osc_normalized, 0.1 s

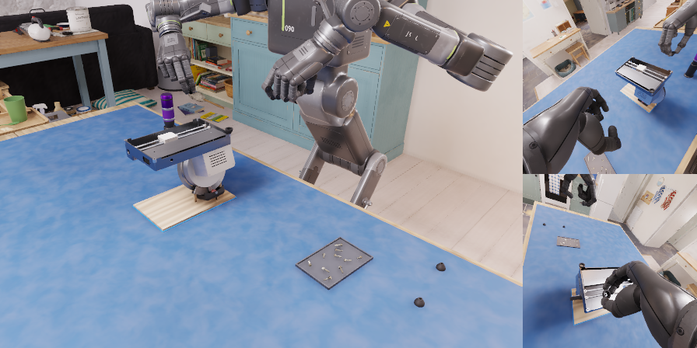R 440 -54 285, -10 20 -97, 63 77 9, 13, tips 15 32 124, 24 61 125, 7 60 126, -10 42 57, -22 41 51. L 416 266 325, -18 -27 -95, -91 41 5, 18, tips 17 -24 106, 17 -70 107, 6 -43 74, -10 -40 66, -21 -39 59. Base. Camera 1058 834 621, -62 -62 -49, -71 70 0

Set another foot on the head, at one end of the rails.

[-0.030, -0.004, -0.040, -0.066, -0.034, 0.061, 1.00, 0.007, 0.000, 0.000, 0.000, 0.000, 0.000, 0.000, 0.000, 0.000, 0.000, 0.000, 0.000, 0.000, 0.000, 0.000, -0.026, 0.057, -0.002, 0.100, -0.074, -0.088, 0.62, 0.000, 0.000, 0.000, 0.000, 0.000, 0.000, 0.000, 0.000, 0.000, 0.000, 0.000, 0.000, 0.000, 0.000, 0.000, 0.000, 0.000, 0.000]
